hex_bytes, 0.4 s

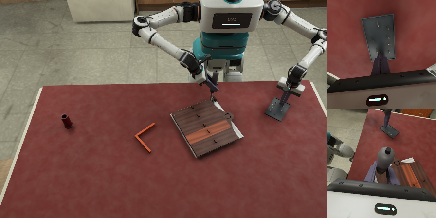R 264 1078 981, 64 77 1, 0 1 -100, 31. L 671 1219 981, 3 100 4, -81 0 58, 2. Base. Camera 1235, -1 79 61, 100 2 0

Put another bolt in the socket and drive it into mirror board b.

7D6801833800800800FF4807805801800800800F83800800800
